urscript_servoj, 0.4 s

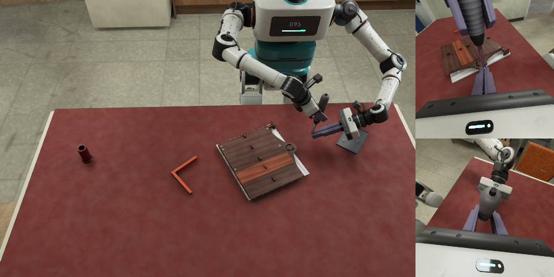R joints 101 15 -102 69 -42 63 118, 503 81 212, -17 63 -76, 97 26 -1, 31. L joints 51 44 -58 82 -61 63 -75, 506 82 87, 0 -87 -50, -100 0 0, 2. Torso joints 311. Base. Camera 1405 -359 1235, -61 -1 -79, 0 100 -2
servoj([1.7616, 0.2697, -1.7807, 1.2123, -0.7271, 1.0986, 2.0549]) # right
rq_move(193) # right
servoj([0.8843, 0.7669, -1.0149, 1.4349, -1.0562, 1.0937, -1.3066]) # left
rq_move(251) # left
set_torso([0.311])
set_base([0.000, 0.000, 0.0000])

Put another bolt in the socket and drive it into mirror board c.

servoj([1.7613, 0.2714, -1.7799, 1.2145, -0.7267, 1.0969, 2.0543]) # right
rq_move(254) # right
servoj([0.8831, 0.7674, -1.0150, 1.4361, -1.0565, 1.0926, -1.3069]) # left
rq_move(232) # left
set_base([0.000, 0.000, 0.0002])
